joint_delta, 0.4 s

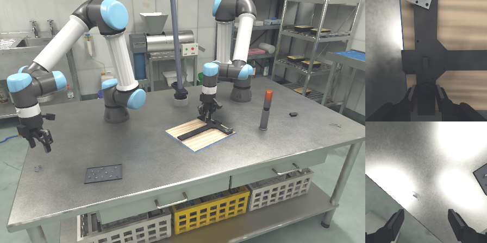R joints -57 10 114 125 90 -12, 446 -763 119, 0 0 -100, 70 72 0, 79. L joints 38 9 131 140 89 56, 303 52 42, -2 0 -100, 30 -95 0, 37. Camera 1451 -522 700, -82 31 -48, 35 94 0

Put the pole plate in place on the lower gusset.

R488521506527500294471 L500492499494498500508
